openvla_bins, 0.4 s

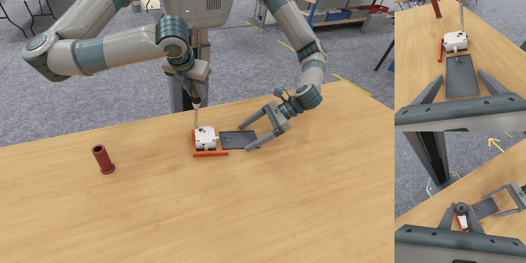R -1 -130 702, 22 32 92, 90 30 -32, 32. L 190 21 808, -72 53 44, -7 -69 72, 110. Base. Camera 589, 0 -73 -69

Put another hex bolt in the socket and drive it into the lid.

128 128 128 128 128 128 45 128 125 125 128 128 128 218 128 128 128
